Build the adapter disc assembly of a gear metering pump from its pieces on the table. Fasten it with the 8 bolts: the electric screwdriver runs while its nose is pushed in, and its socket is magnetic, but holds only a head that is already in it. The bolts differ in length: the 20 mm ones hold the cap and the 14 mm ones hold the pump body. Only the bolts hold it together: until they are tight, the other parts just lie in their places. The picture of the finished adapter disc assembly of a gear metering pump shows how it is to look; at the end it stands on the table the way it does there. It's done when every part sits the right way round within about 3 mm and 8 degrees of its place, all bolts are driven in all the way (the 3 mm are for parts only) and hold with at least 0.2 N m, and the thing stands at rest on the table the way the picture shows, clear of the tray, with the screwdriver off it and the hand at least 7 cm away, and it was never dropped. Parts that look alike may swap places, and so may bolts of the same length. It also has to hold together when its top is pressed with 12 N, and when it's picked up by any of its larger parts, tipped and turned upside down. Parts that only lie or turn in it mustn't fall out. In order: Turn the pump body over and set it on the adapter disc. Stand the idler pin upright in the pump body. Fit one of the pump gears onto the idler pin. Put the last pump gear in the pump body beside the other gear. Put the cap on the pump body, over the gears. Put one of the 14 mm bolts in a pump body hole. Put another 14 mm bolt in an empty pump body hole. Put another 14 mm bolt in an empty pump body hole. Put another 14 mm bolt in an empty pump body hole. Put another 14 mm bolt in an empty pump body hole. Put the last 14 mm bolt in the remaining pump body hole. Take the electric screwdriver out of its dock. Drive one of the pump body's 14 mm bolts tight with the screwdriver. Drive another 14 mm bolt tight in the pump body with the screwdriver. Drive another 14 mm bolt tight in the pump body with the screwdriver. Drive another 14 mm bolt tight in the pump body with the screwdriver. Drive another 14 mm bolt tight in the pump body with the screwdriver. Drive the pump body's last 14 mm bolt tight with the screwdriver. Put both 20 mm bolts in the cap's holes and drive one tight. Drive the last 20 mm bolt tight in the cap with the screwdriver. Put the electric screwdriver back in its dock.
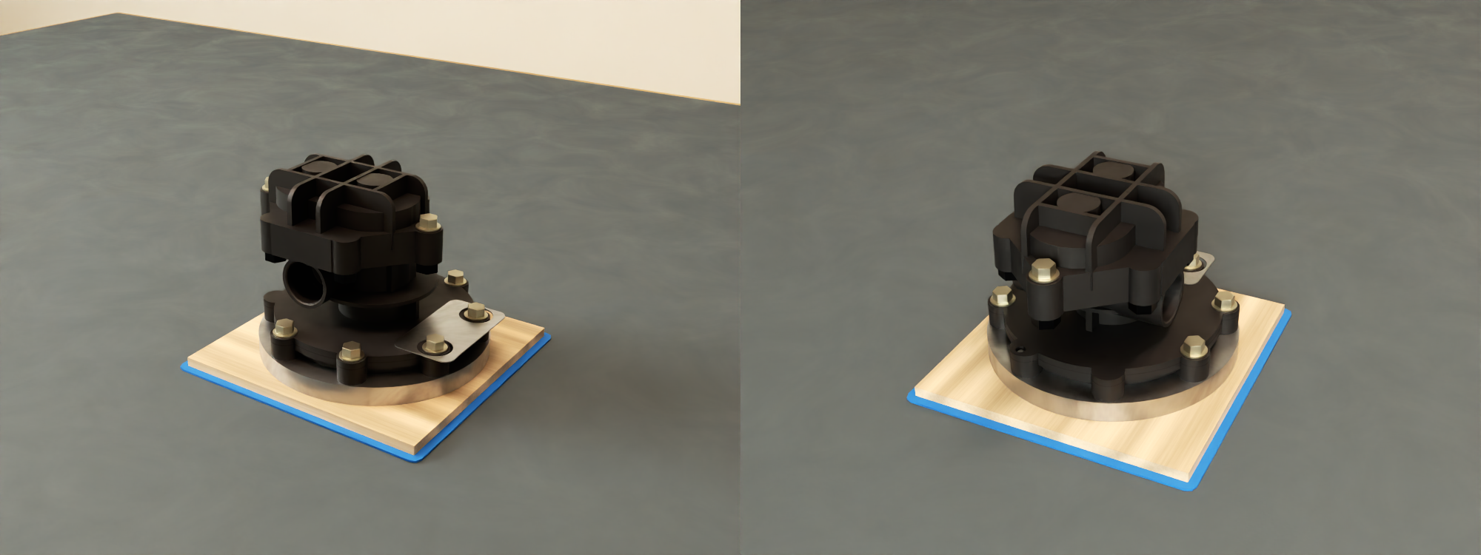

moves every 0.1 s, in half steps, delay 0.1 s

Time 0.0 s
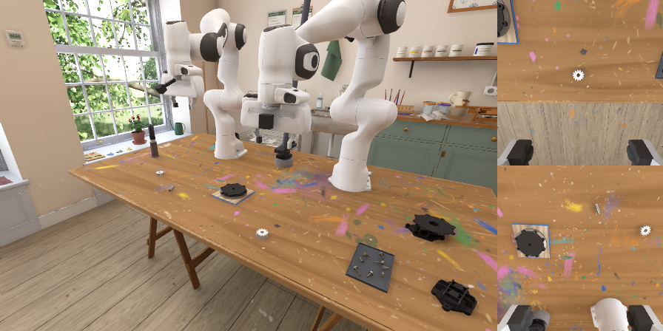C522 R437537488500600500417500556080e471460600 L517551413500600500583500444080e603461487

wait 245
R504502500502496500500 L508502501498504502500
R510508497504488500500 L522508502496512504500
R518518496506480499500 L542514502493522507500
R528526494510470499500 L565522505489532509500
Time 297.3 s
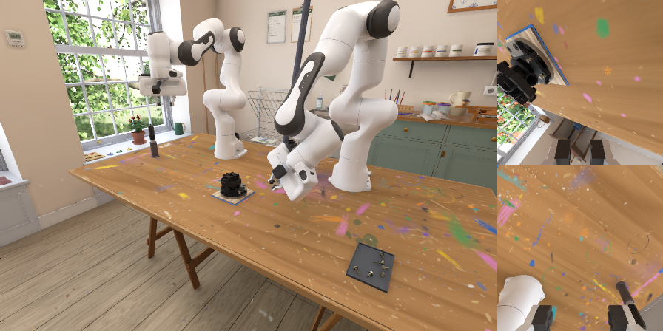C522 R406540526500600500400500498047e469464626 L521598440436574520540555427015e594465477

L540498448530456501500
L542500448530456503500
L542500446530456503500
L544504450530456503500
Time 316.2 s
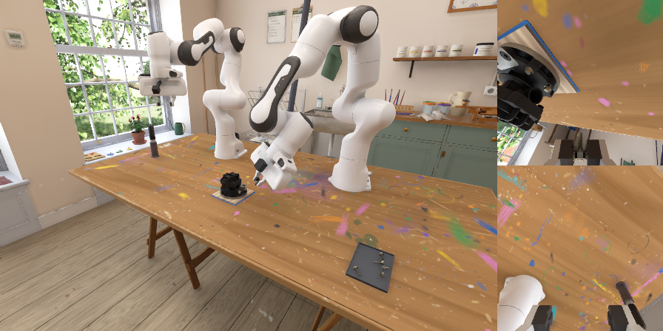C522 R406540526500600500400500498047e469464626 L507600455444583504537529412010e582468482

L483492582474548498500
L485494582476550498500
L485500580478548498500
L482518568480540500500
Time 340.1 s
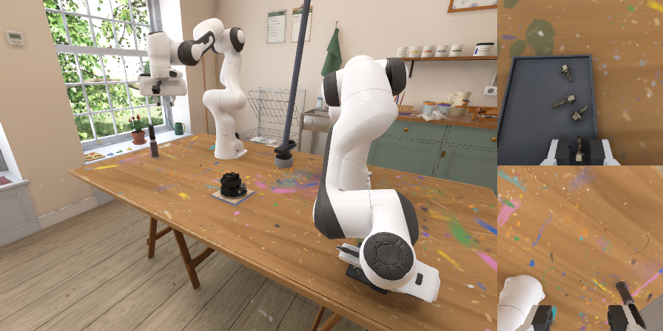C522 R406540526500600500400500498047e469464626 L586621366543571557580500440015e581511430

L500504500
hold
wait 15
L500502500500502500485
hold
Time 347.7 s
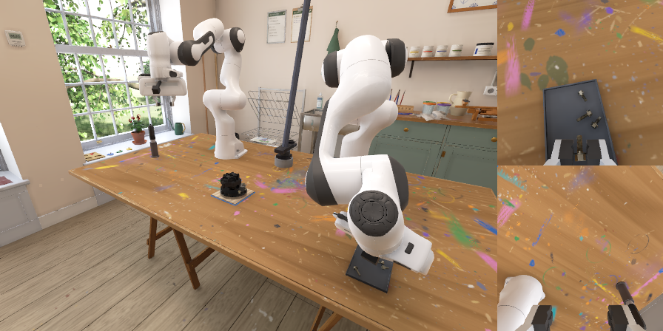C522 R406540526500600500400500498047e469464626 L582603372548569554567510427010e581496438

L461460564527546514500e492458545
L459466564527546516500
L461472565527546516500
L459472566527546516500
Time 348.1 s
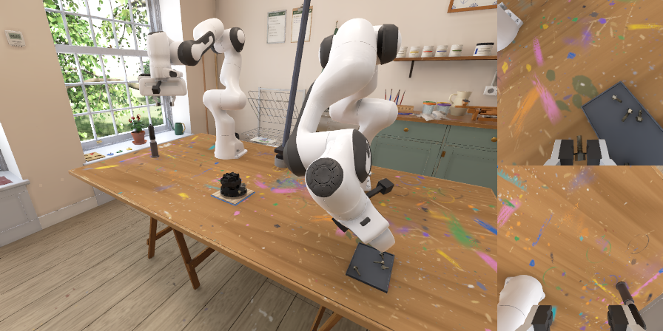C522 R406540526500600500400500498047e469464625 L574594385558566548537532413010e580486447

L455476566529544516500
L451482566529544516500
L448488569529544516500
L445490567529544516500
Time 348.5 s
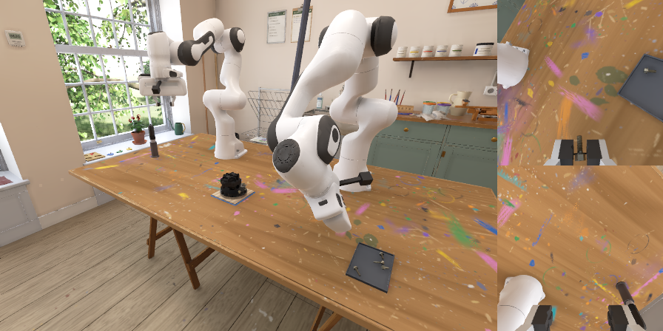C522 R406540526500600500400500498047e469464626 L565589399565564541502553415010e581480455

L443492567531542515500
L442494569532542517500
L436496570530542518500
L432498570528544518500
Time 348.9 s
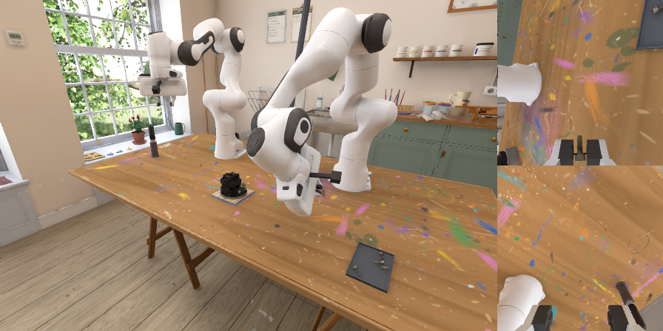C522 R406540526500600500400500498047e469464626 L553587414569564533469568434010e580477461

L428502570530544518500
L424504573530544518500
L422506573530544518500
L422506571528544518500
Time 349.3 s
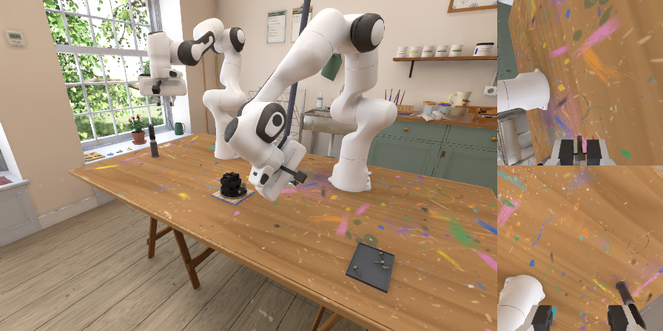C522 R406540526500600500400500498047e469464626 L537587428571567524443574464010e577476466

L423506565527544516500
L423504561527544514500
L427506558529544514500
L429506558529546514500
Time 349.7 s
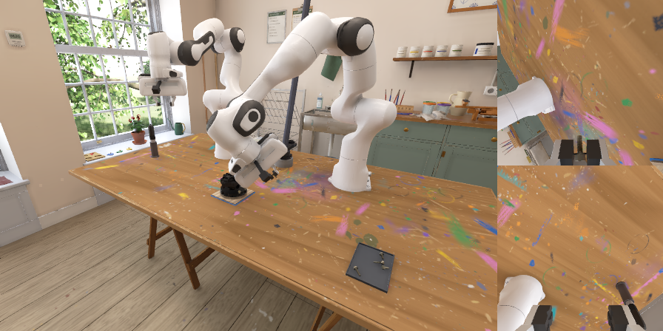C522 R406540526500600500400500498047e469464626 L521588442569571515428570502010e572477469

L430508554527546512500
L430506550527546512500
L432504546529546510500
L433504544529546510500
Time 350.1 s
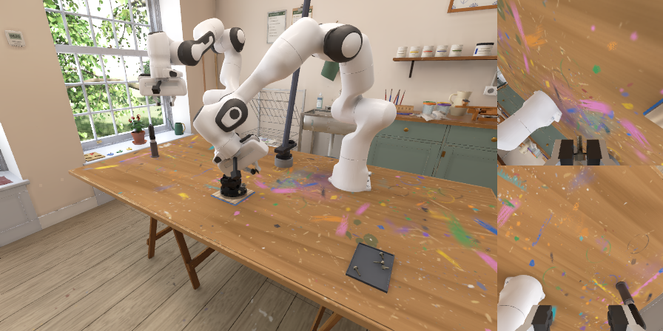C522 R406540526500600500400500498047e469464626 L506590454566575507430559540010e567481470

L437504543527546510500
L439502543527548508500
L441502541529548508500e471524511
L441504539529548506500
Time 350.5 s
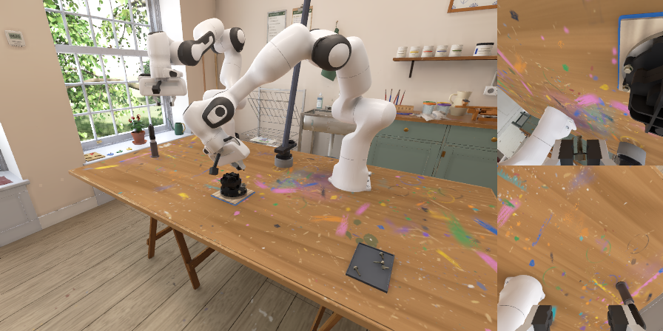C522 R406540526500600500400500498047e469464626 L492590463563578500447542573010e561486470

L443504537527546506500
L445506537527546506500
L445508535527548506500
L447514533527548506500
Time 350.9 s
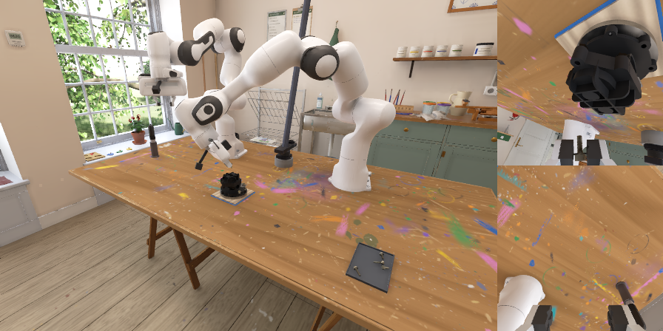C522 R406540526500600500400500498047e469464626 L480591471558581496476523594010e555492472

L449522532525548506500
L450532530524548504500
L464548525520540504500
L483564515516530503500
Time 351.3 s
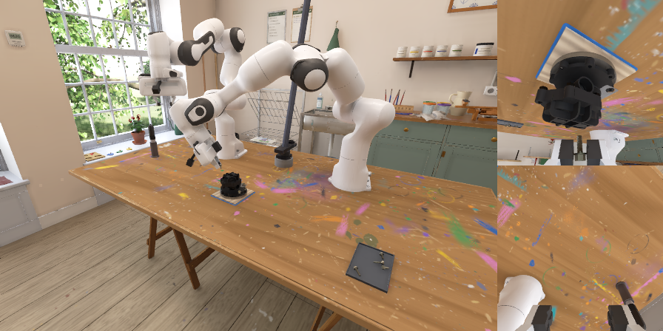C522 R406540526500600500400500498047e469464626 L469595478553584491511503599010e549500472

L503568506508518503500
L516566499504510502500
L520552496
L518538496
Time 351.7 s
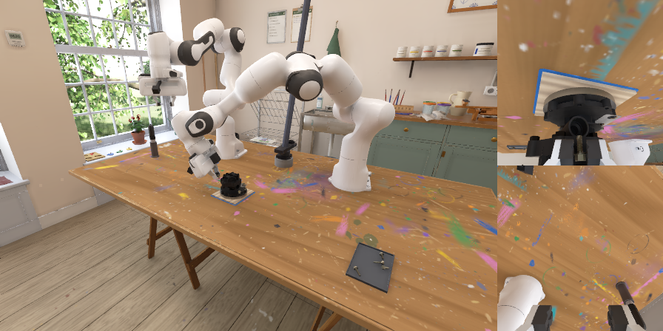C522 R406540526500600500400500498047e469464626 L468608480551586490527496596010e546506471

L510518499
hold
hold
L500500500
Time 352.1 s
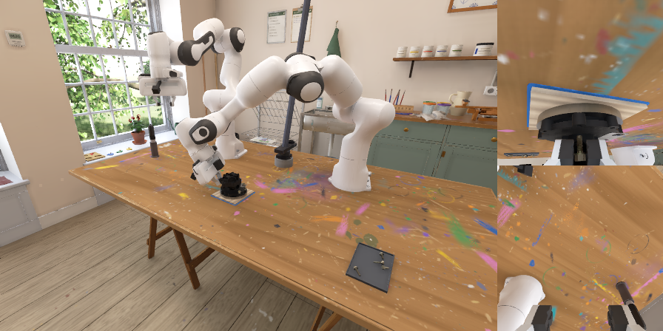C522 R406540526500600500400500498047e469464626 L470614479550586490527496596010e546507470

hold
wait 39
L500506500
L500514500502502498500
L502514500502504498500
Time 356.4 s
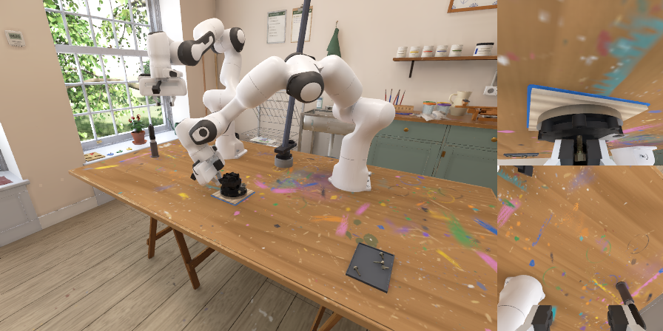C522 R406540526500600500400500498047e469464626 L470614479550586490527495596010e546507470

L500508500
hold
L500500500
hold
L500500498
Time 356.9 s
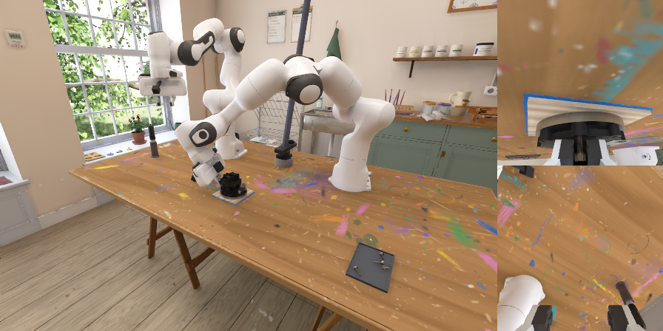C522 R406540526500600500400500498047e469464626 L470616479551585490528495596010e545509470

L500502498
L502502498
L504502500
L504502504
L502502504
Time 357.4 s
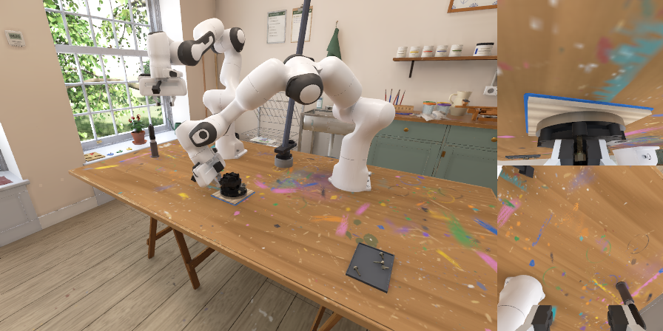C522 R406540526500600500400500498047e469464626 L471616479551586490528495596010e545509470

L500504504
L498504502
L496502500
L498502500
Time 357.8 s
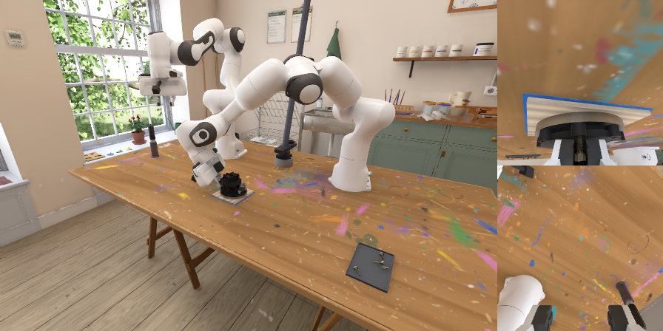C522 R406540526500600500400500498047e469464626 L470616479551585490528495596010e545509470

L500500500
L500502500
L502502500
hold
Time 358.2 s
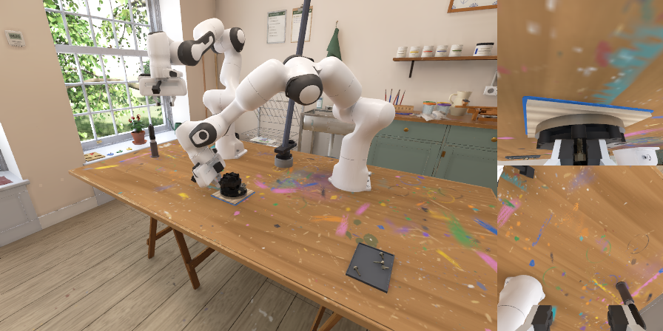C522 R406540526500600500400500498047e469464626 L470617479551585490528495596010e545509470

hold
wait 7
L500502500500500500514
L500502500500500500506
hold
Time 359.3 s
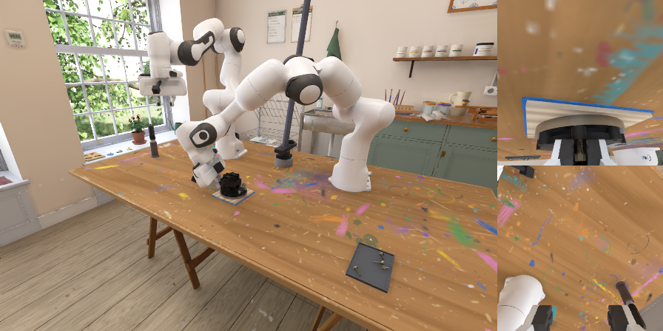C522 R406540526500600500400500498047e469464626 L470617479551586490528495596010e545509470

hold
hold
hold
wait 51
L496490500
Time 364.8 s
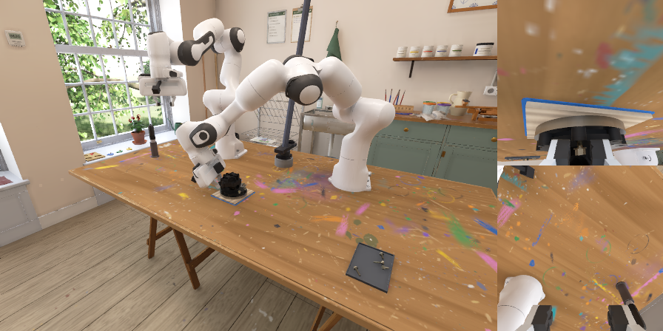C522 R406540526500600500400500498047e469464626 L470617479551586490528495596016e545509470

L490474503
L482452504
L478436504498498500500
L487426493494492501500
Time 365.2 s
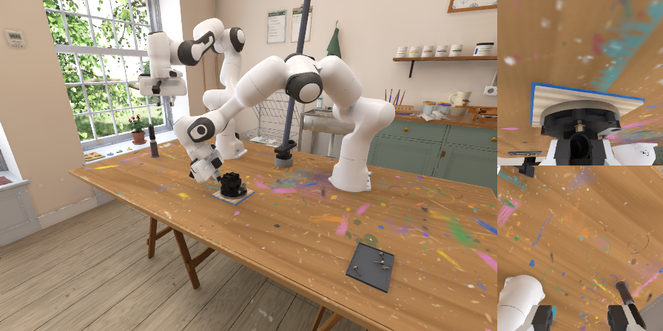C522 R406540526500600500400500498047e469464626 L468610479551586490528495596016e545508471

L504422480488484503500
L526426456482474506500
L549438440474464506500
L564454424471458509503
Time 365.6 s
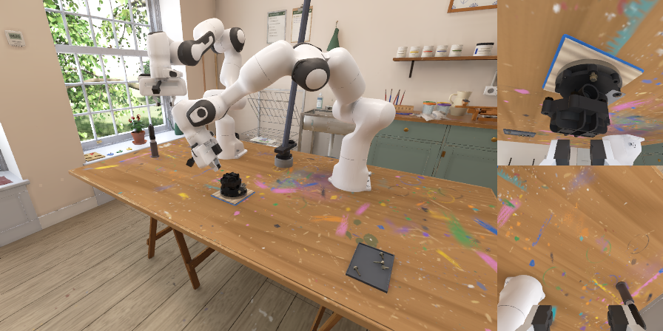C522 R406540526500600500400500498047e469464625 L471595474549586488514506599016e550499471

L570466422469456509500
L570472422469454509500
L568478426469454509496
R500500500 L568482426469454509500
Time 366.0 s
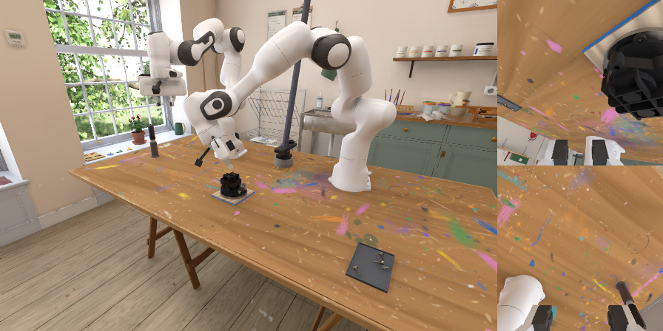C522 R406540526500600500400500498047e469464626 L485588458549586484481529594019e562485470

L568488426471454509500
L566494426470454507500
L564498426470454507500
L560502429470454507500
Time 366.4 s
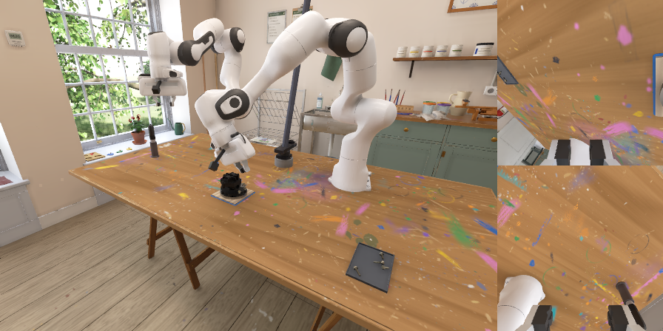C522 R406540526500600500400500498047e469464626 L499586442550585482449546573015e572477471

L560504427470454505500
L558512427470454503500
L558516429470454503500
L558520429470454503500
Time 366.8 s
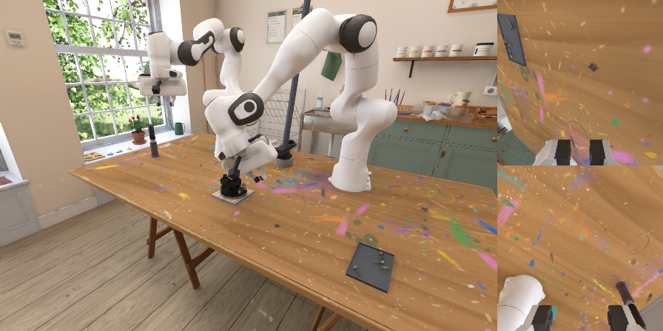C522 R406540526500600500400500498047e469464626 L512587427554582481427556539015e576475470

L556522429470454501500
L554524431470454501500
L551524433470454501500
L551524435470454501500
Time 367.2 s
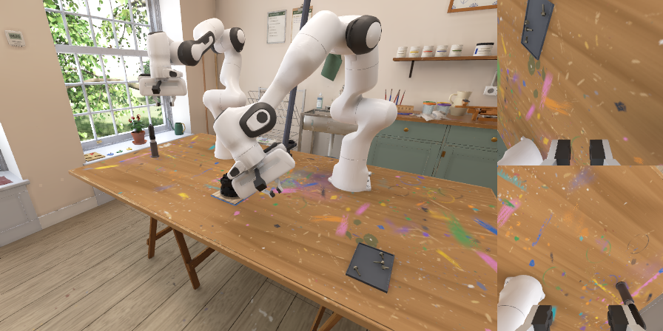C522 R406540526500600500400500498047e469464626 L524592412559579483420560499015e577476466

L553524437470454499500
L555522439468454499500
L559520441468456499500
L561516443468456499500
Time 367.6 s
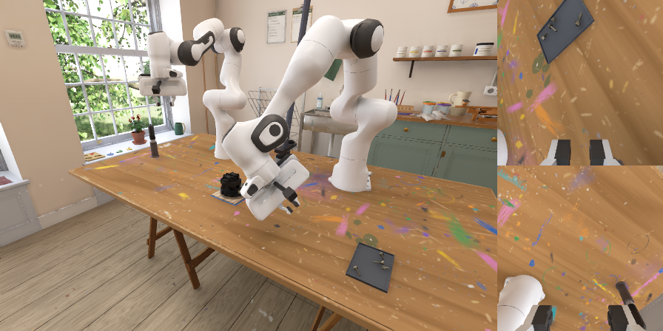C522 R406540526500600500400500498047e469464626 L535597399565575487428555458015e575480461

L566512444468456501500
L568510448468456501500
L570508450468456501500
L572506454468454499500
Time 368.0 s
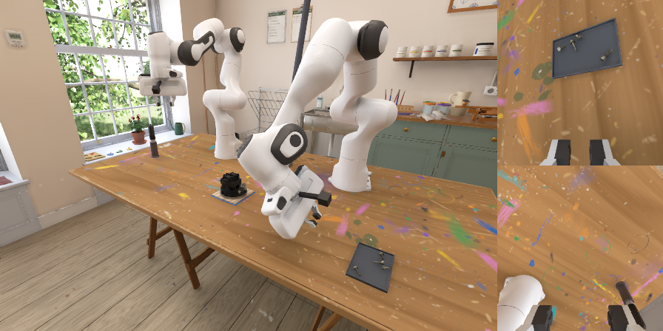C522 R406540526500600500400500498047e469464626 L549599388569572492448541425015e576482456

L577504455468454499500
L579504457468456501500
L581506457468456501500
L581512459470458499500
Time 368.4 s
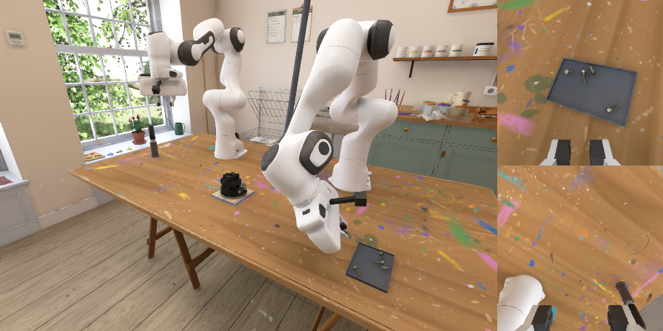C522 R406540526500600500400500498047e469464626 L565600378570571499477521405015e579483453

L577524465472460498500
L566536474478468500500
L549546482486480499500
L529548489492492499500
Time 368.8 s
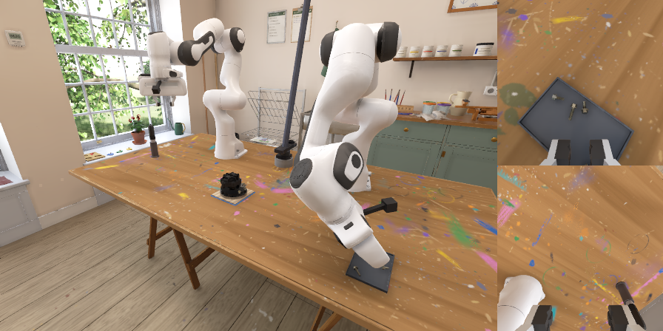C522 R406540526500600500400500498047e469464626 L579605372570571504503503400015e581485448

L518542494
L510526499
L504512500
hold
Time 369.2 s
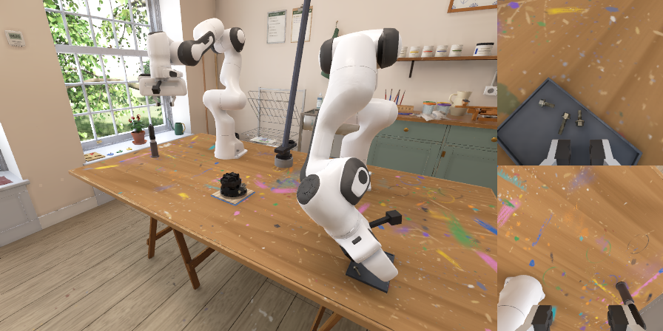C522 R406540526500600500400500498047e469464626 L584614371571571504506500400015e580490444

hold
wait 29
L502504502
L508514503
L512524503500498500500e492512495
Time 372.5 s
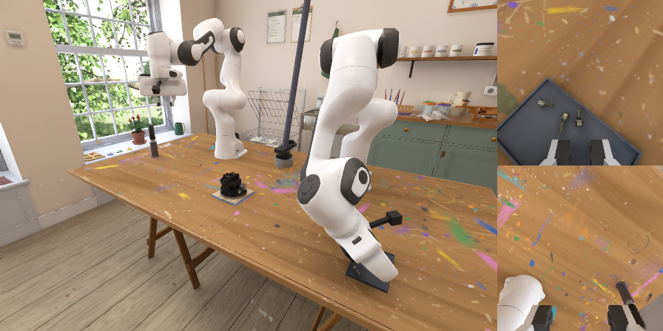C522 R406540526500600500400500498047e469464626 L584614371571571504506500400015e580490444

L514528503
L510526501
L508522501
L502518502
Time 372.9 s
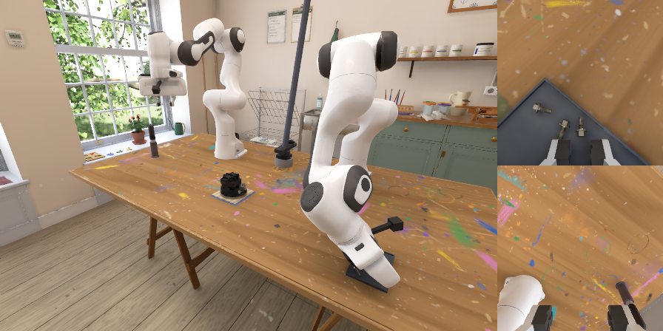C522 R406540526500600500400500498047e469464626 L587619371571571505507500400015e579493442

L500510500
hold
L500502500
L502502500
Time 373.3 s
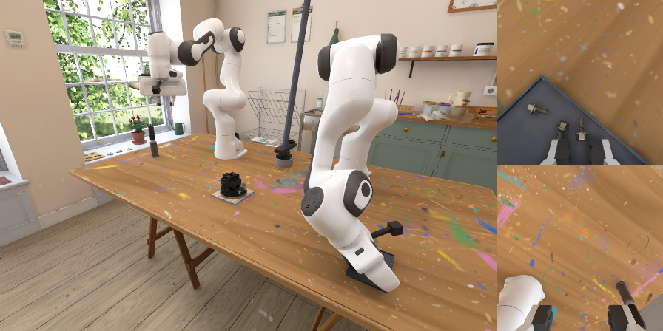C522 R406540526500600500400500498047e469464626 L587622371571571505507500400015e578494441

L508502501
L514502501
L516500499
L514500499
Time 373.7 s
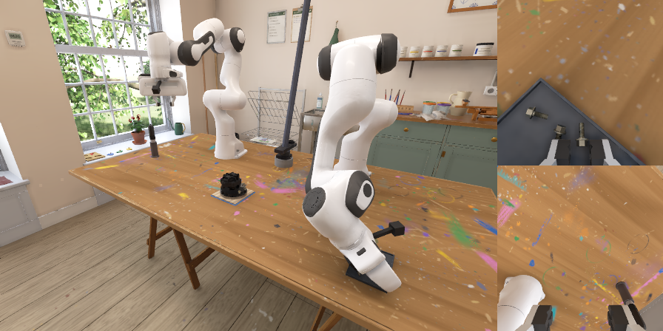C522 R406540526500600500400500498047e469464626 L589622371571571505507500400015e578494441

hold
L502502500
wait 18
L500502500500500500484
hold
hold
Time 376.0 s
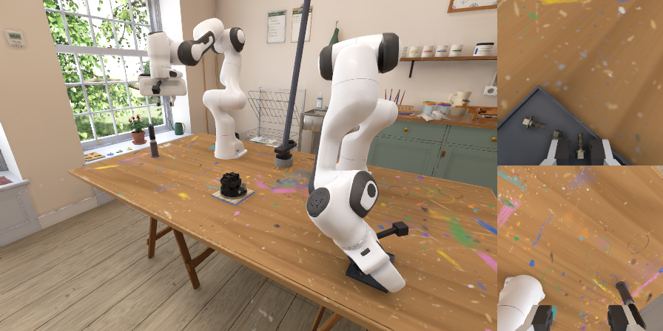C522 R406540526500600500400500498047e469464626 L590622371571571505507500400016e579494441

hold
hold
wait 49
L500494500
L500478502
